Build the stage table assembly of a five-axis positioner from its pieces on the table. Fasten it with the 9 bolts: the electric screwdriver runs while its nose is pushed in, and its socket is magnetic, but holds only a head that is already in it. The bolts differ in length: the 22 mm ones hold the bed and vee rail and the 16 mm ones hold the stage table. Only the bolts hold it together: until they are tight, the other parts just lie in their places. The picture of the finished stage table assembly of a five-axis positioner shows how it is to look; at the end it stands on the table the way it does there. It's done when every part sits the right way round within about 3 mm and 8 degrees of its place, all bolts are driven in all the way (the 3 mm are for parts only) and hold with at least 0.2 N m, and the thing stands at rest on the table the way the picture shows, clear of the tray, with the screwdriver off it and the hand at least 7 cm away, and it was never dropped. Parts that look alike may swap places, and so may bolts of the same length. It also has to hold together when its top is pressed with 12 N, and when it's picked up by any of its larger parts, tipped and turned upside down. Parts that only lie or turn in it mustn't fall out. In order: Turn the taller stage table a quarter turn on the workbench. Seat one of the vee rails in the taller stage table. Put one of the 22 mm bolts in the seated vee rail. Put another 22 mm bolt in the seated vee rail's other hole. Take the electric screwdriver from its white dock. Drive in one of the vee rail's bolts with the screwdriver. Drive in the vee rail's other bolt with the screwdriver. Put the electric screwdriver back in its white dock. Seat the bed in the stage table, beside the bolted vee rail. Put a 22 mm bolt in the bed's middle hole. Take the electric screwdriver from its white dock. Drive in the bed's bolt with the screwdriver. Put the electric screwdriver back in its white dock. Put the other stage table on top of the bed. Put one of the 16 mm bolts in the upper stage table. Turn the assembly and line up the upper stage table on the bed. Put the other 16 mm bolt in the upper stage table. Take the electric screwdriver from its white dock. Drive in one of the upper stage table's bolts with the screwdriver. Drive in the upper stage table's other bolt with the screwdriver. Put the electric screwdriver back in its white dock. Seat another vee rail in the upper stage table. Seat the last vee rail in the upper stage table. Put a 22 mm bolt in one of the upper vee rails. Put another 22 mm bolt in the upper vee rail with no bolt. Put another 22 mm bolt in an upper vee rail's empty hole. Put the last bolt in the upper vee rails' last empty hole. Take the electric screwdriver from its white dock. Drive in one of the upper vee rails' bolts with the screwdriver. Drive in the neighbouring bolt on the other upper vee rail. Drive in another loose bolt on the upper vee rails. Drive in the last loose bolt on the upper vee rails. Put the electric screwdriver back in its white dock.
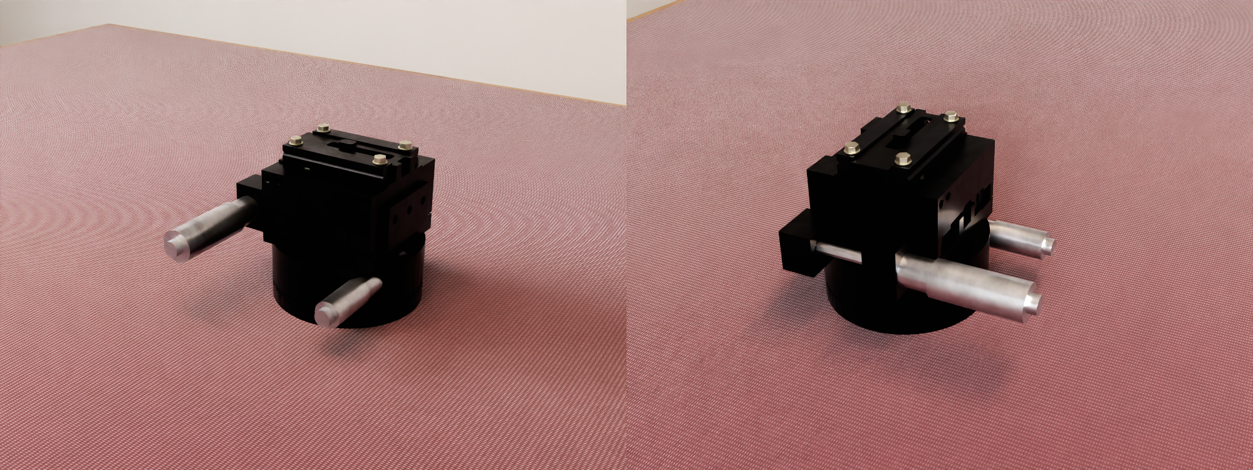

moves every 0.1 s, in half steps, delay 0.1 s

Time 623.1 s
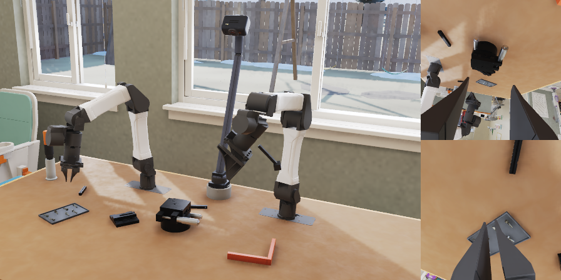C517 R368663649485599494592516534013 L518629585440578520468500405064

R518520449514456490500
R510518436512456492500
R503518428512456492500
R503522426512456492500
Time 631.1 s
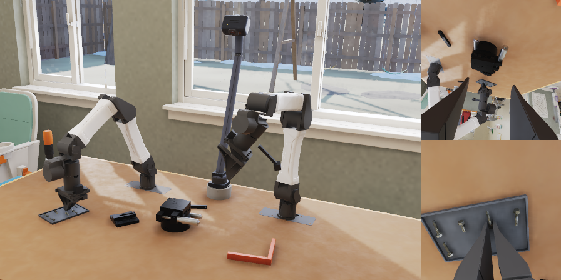C517 R371682629497600503564499577008 L518629585440578520468500405064

R494456494
R496460495
R495470497
hold
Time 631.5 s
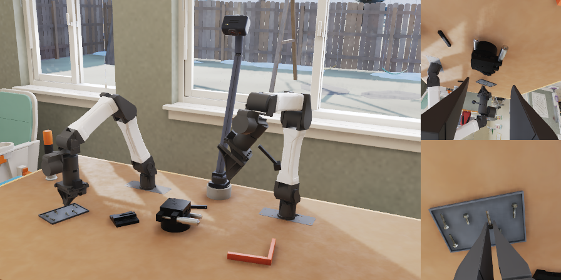C517 R371676628497600504563499577008 L518629585440578520468500405064

hold
R499492498
hold
hold
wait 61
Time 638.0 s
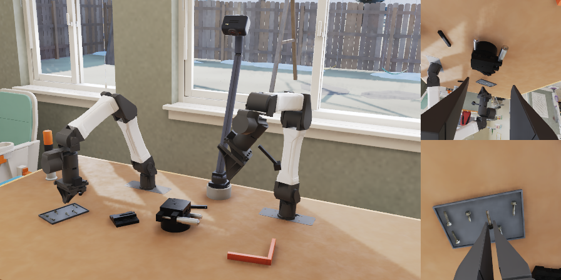C517 R371674628497600504564499577008 L518629585440578520468500405064

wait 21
R502492499496500501500
R516486497493502504500
R534480496490504507500
R551474497484508509500
R567472492478508509500
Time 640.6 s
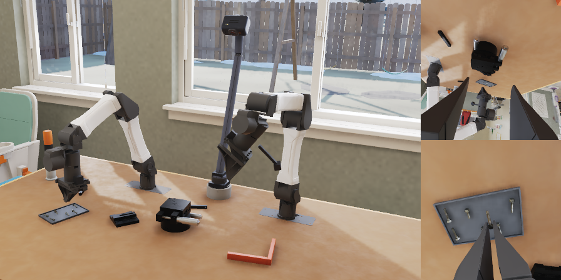C517 R373673628495600500564503576008 L518629585440578520468500405064

R579470484470510511500
R586472474464512511500
R588476461459514508500
R585480451455514503500
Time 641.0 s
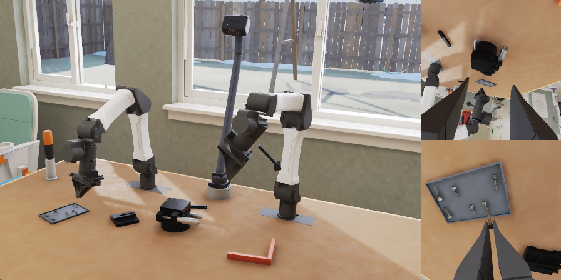C517 R385668625488598485568519571008 L518629585440578520468500405064

R585484449456512499500
R585484451455510495500
R588484452456510493500
R591482456455508489500
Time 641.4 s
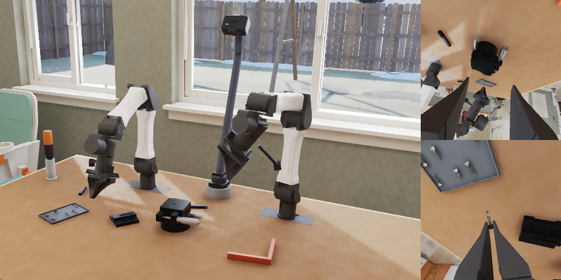C517 R400665617485591461573537558008 L518629585440578520468500405064

R594480459455506484500
R594476465456504480500
R594474471459502477500
R594474478461502474500
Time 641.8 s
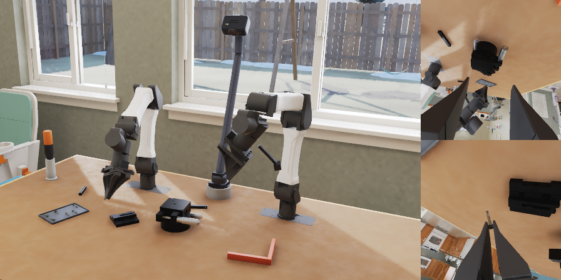C517 R415661609489579439578544544008 L518629585440578520468500405064

R595476483462500472500
R596476487463498469500
R596474494465496467500
R596472498466494464500
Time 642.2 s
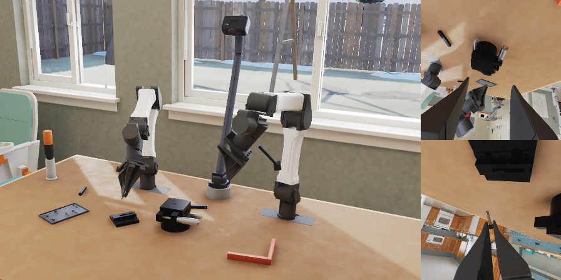C517 R431657606500564423585540534008 L518629585440578520468500405064

R595470502470492463500
R594472505472490463500
R591472504474488462500
R588476500476488461500
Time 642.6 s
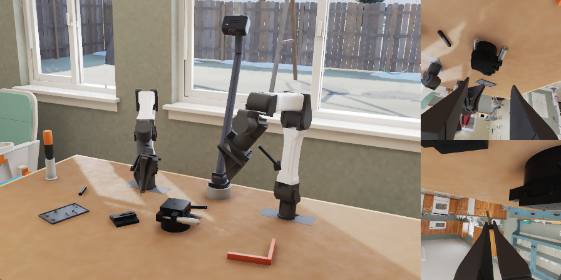C517 R447652606515547413591528531008 L518629585440578520468500405064

R589484490478488461500
R591492483480486460500
R591500483485484463500
R582510488488484468500
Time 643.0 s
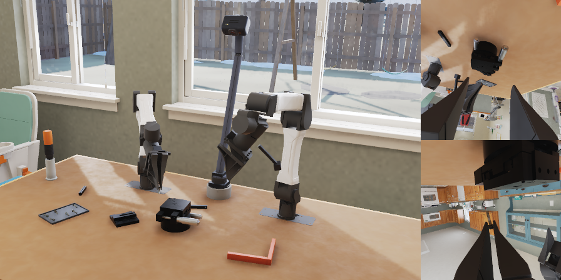C517 R462649604530529409593511534008 L518629585440578520468500405064

R559524495492488480500
R534536502497494489500
R516538504
R507532504
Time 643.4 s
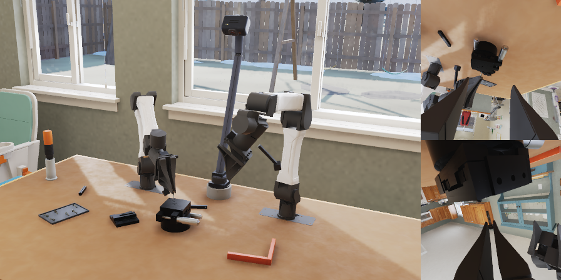C517 R473652602540519410592500540008 L518629585440578520468500405064

hold
hold
hold
hold
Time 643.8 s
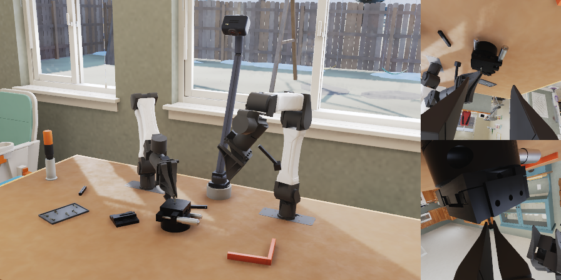C517 R473655603540519410591499541008 L518629585440578520468500405064

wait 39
R500504500
R500506500
R500508500
R498508499
R498508499
R496508499499502498500
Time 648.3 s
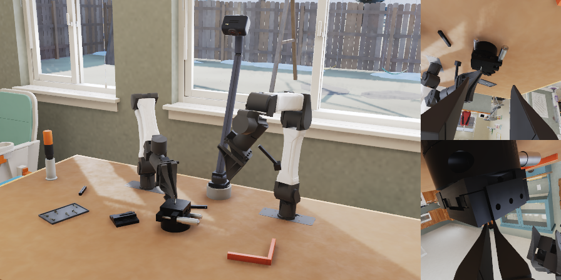C517 R473656603540519410591499541008 L518629585440578520468500405064

R496508499
R496510499500502500500
R496512501
R496512501
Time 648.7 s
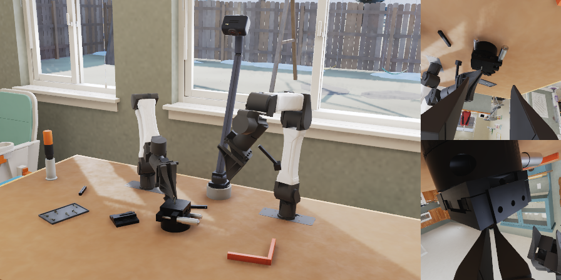C517 R473657602540517410592499540008 L518629585440578520468500405064

hold
hold
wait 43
R496508501
R496510501
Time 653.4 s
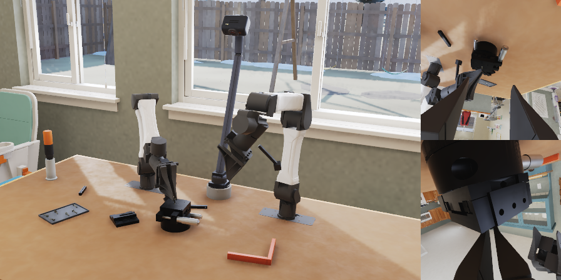C517 R473657602540518410592499540008 L518629585440578520468500405064

R498512501
R498512501
R496512499
R496512501
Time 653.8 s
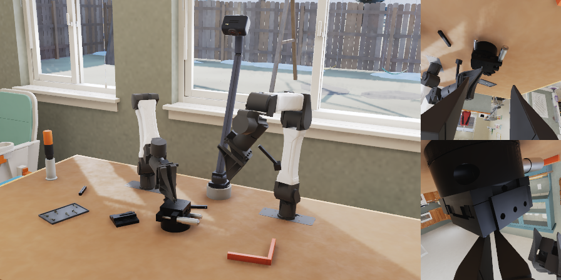C517 R473659602540518410592499540008 L518629585440578520468500405064

hold
hold
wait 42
R498506501501500502514
R498506501501500502504
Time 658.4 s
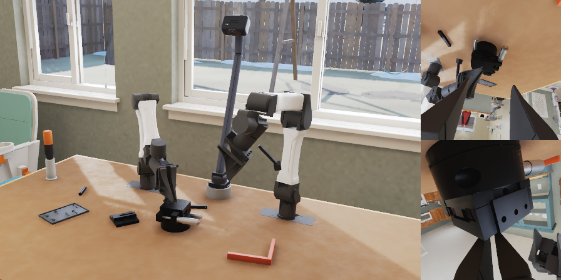C517 R473659602540518410592499540008 L518629585440578520468500405064

hold
hold
hold
hold
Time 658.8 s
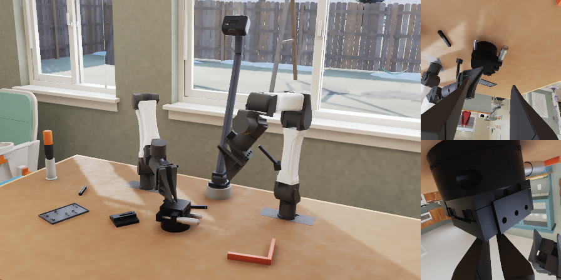C517 R473659602540518410592499540012 L518629585440578520468500405064

hold
hold
hold
hold
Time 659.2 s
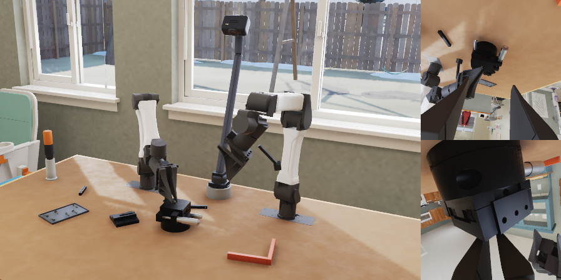C517 R473659602540518410592499540012 L518629585440578520468500405064

hold
hold
hold
hold
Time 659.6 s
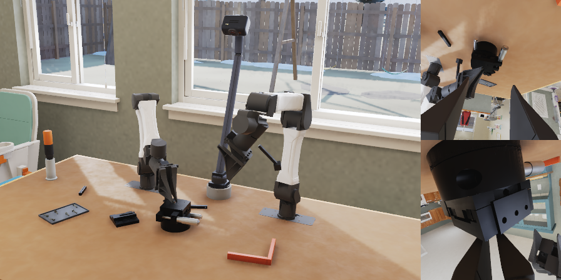C517 R473659602540518410592499540012 L518629585440578520468500405064

hold
hold
hold
hold
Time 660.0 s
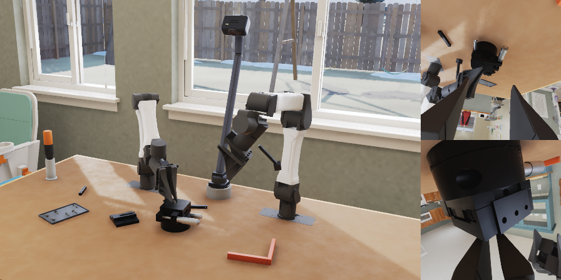C517 R473659602540518410592499540012 L518629585440578520468500405064

hold
hold
hold
hold
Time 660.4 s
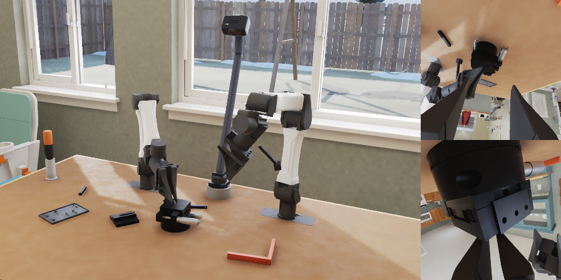C517 R473660602540518410592499540012 L518629585440578520468500405064

hold
hold
hold
hold
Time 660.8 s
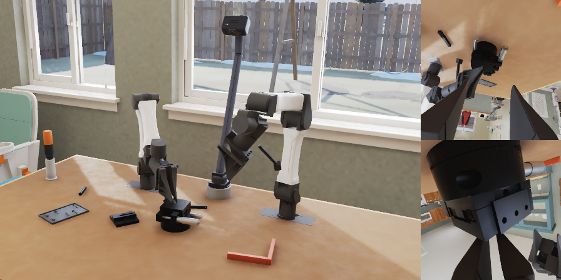C517 R473660602540518410592499540012 L518629585440578520468500405064

hold
hold
hold
hold
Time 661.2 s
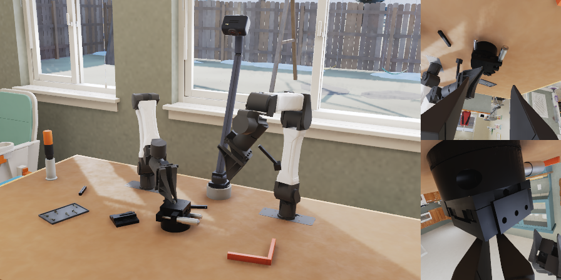C517 R473660602540518410592499540012 L518629585440578520468500405064

hold
hold
hold
hold
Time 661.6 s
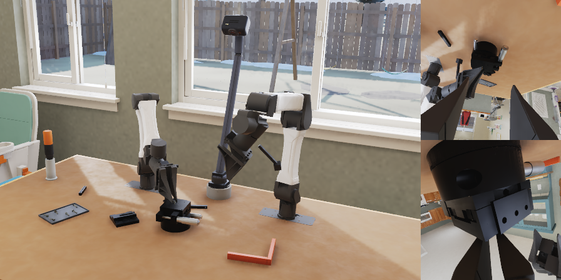C517 R473660602540518410592499540012 L518629585440578520468500405064

hold
hold
hold
hold
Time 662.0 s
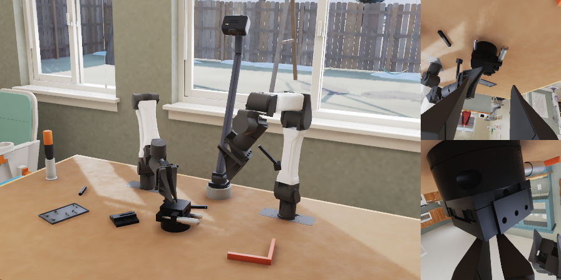C517 R473660602540518410592499540012 L518629585440578520468500405064

hold
hold
hold
hold
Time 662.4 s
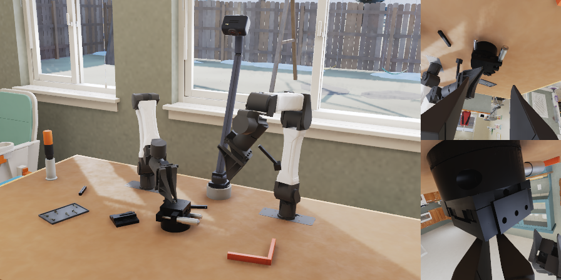C517 R473660602540518410592499540012 L518629585440578520468500405064

hold
hold
hold
hold
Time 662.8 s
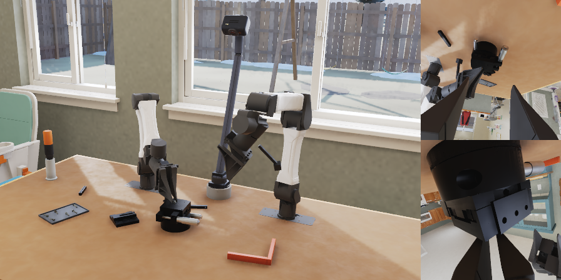C517 R473660602540518410592499540012 L518629585440578520468500405064

hold
hold
hold
hold
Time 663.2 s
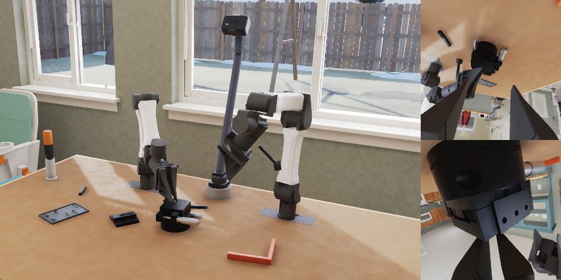C517 R473660602540518410592499540012 L518629585440578520468500405064

hold
hold
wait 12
R498504501
hold
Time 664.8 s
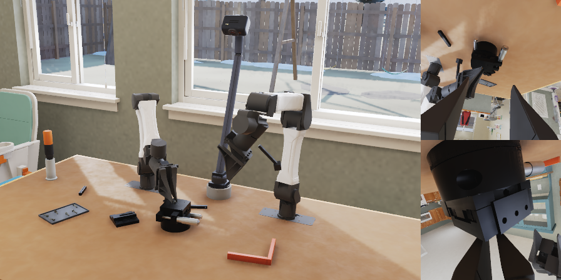C517 R473660602540518410592499540012 L518629585440578520468500405064

hold
hold
hold
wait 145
R497494505
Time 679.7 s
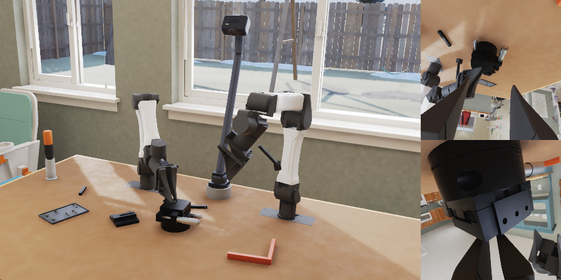C517 R473660602540518410592499540012 L518629585440578520468500405064

R495484510
R490470516
R489462520500500500505
R476458516500504500500 L501500502502500501500
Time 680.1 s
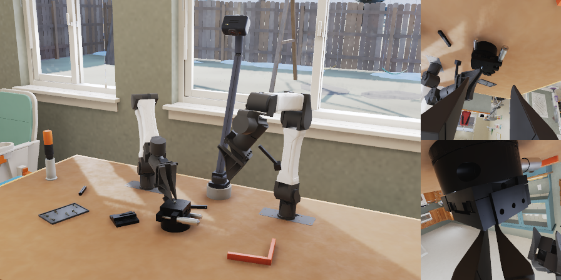C517 R472657604539519410592499540014 L518629585440578520468500405064

R455458510502512499509
R424464498504524501500
R397470485507534502511
R380478482509540503500
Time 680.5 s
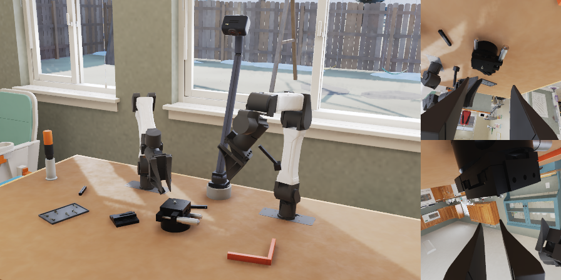C517 R463651605531520407595499532036 L518629585440577521468501405064

R369482488511544503510
R366482501511544503500
R366480514513546500510
R367478524513546500500
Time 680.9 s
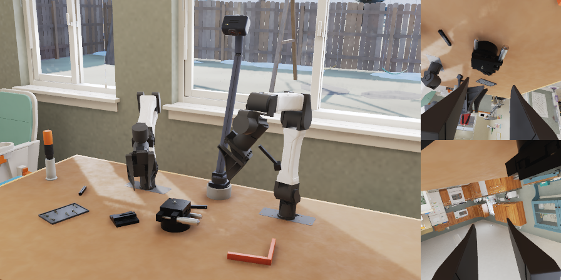C517 R441648604507527404600499507057 L518629585440577521468501405064

R370478533513546500509
R375480542510546499500
R380480553510546499500
R388480564512546498500
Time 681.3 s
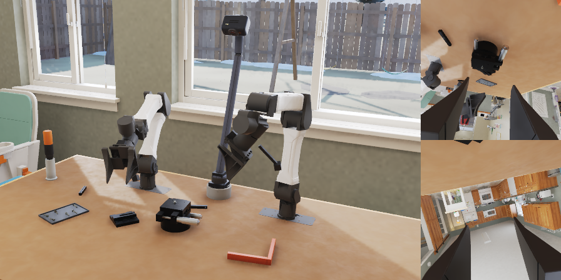C517 R419645610481535408598499479066 L518629585440577521468501405064

R396478569511546497500
R402478578511546497500
R409478584511546497500
R412478588511546495500
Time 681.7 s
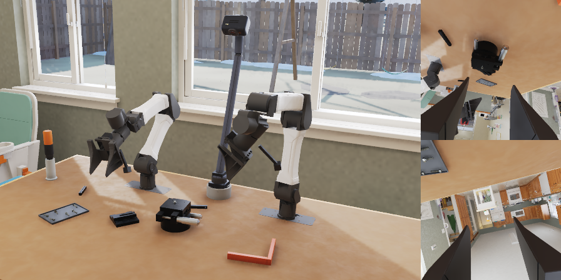C517 R401643622458542419589500454066 L518629585440577521468501405064

R411474586511546495500
R410470582510546493500
R406468577510546493500
R402470578510546493500
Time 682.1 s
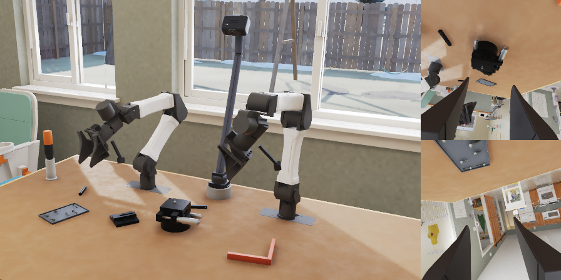C517 R386638636440548436573501432066 L518629585440577521468501405064

R404472582510546491500
R407474587510546491500
R411476592508546491500
R415478597507546489500
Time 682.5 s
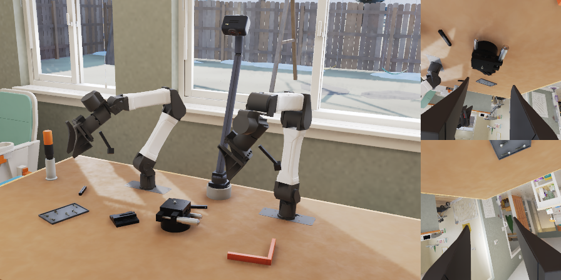C517 R370634650428554457552502415066 L518629585440577521468501405064

R418480602507546489500
R425480611507546488500
R431484617507546488500
R439486623505544488500
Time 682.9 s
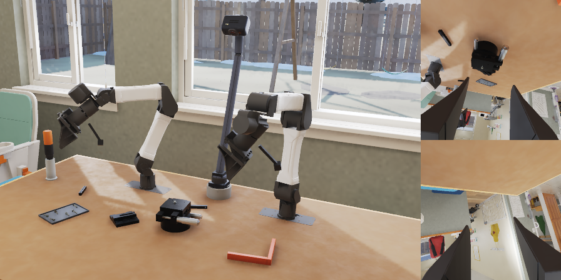C517 R356630667423560479528503404066 L518629585440577521468501405064

R446488625505544488500
R455490627503542489500
R464492628502542487500
R476496620503538489500
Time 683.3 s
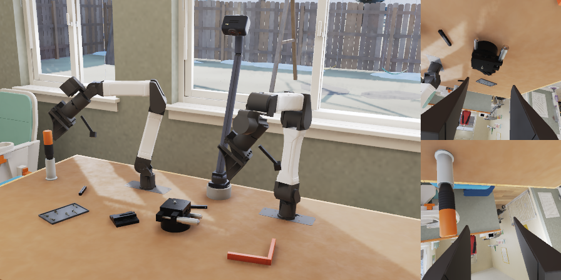C517 R347628688425566500503504400066 L518629585440577521468501405064

R485500609501532489500
R488508585500524494500
R485516561501518496500
R481520535
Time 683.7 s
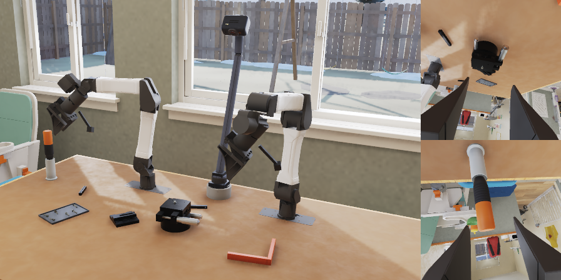C517 R344629706429570514486505401066 L518629585440577521468501405064

R477518520
R483510512
R490504507
R495504504500502500500
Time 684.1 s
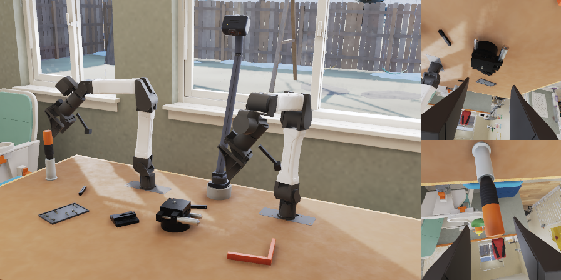C517 R341632709430570515483505402066 L518629585440577521468501405064

hold
hold
R499502504
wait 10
R497504503
R489510503
R478518505
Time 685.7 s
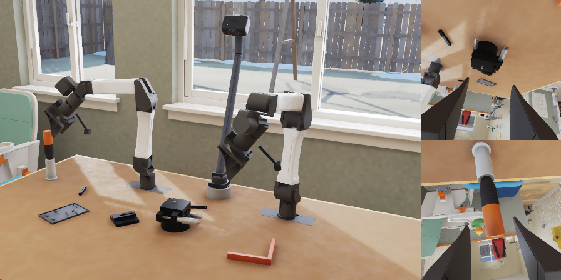C517 R341632709430570516483505402066 L518629585440577521468501405064

R471526507
R469532507
R469534509
R469534509
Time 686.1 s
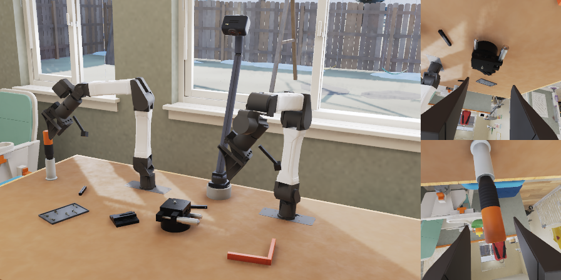C517 R337635709430570516483505402066 L518629585440577521468501405064

R469536507
R471536507
R475532506
R481526506
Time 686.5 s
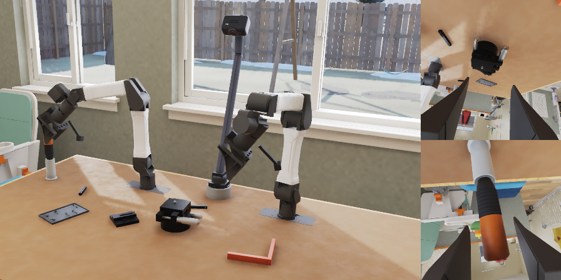C517 R331641710430570516482505402066 L518629585440577521468501405064

R489518505
hold
hold
hold
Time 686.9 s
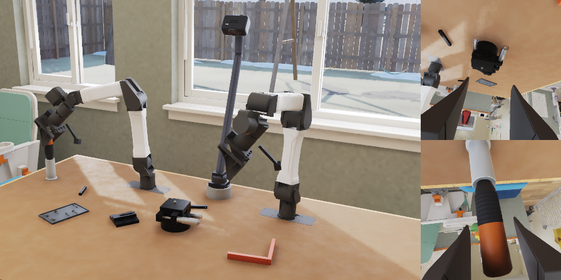C517 R329643711430570516482505402066 L518629585440577521468501405064

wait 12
R499506502500500500460
R499506502500500500460
R499506502501500498460
R499506502501500498490
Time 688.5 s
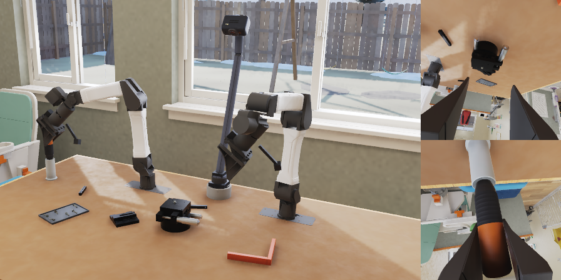C517 R329643711430570516483505402036 L518629585440577521468501405064

R499506504499500498490
R499506504500500500490
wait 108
R499502502
R496490501501500502500
R492476500501500504500
R489462503502500508500
